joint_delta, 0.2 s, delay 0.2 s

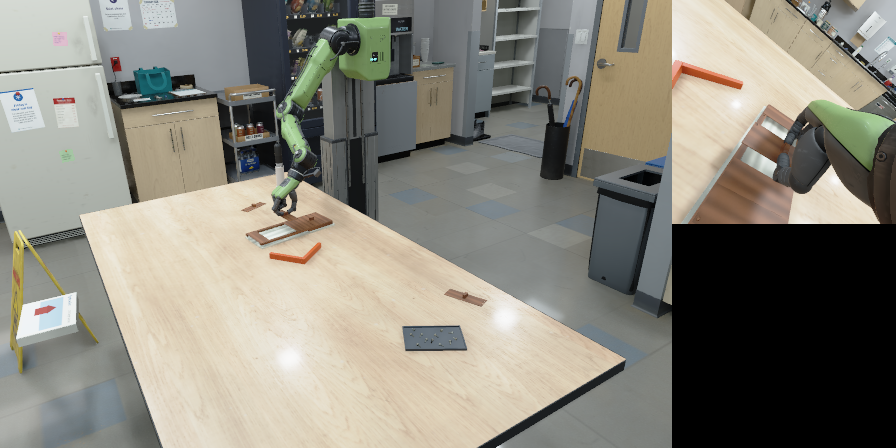R joints -8 40 73 -63 91, 340 -572 71, 1 -5 -100, 10 -99 5, 5, tips 17 33 106, 18 62 107, 7 45 63, -10 43 56. Torso joints 858. Base. Camera 1940 -1284 778, -80 46 -40, 52 86 -4

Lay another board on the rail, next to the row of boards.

R513487461534487495t501507498i501492496m500500500r500499501 B500500500
